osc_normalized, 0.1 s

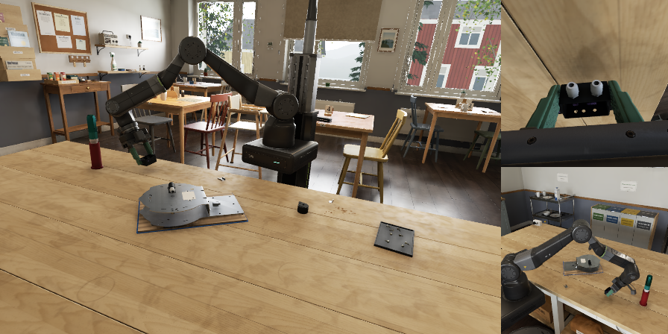R 491 -386 812, -12 46 -88, -99 -4 11, 56. Base. Camera 1258 608 1227, -80 -50 -34, -55 84 5

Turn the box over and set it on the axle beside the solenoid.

[0.006, 0.024, 0.012, 0.015, 0.083, -0.191, 0.17, 0.000, 0.000, 0.000]
